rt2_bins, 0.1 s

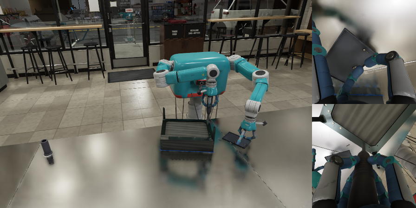R 449 -76 230, -2 2 -100, -91 41 3, 25, tips 0 -19 122, 18 0 122, 0 19 122, -19 0 122. L 583 116 52, 0 -1 -100, 85 53 -1, 8, tips 0 10 111, 95 0 110, 0 -10 111, -95 0 110. Base. Camera 1484 -544 793, -89 12 -45, 15 99 -3

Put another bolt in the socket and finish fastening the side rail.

0 128 129 126 128 128 128 234 128 128 128 128 128 128 128 128 128 128 128 128 128 128 128 128 128 128 239 128 128 128 128 128 128 128 128 128 128 128 128 128 128 128
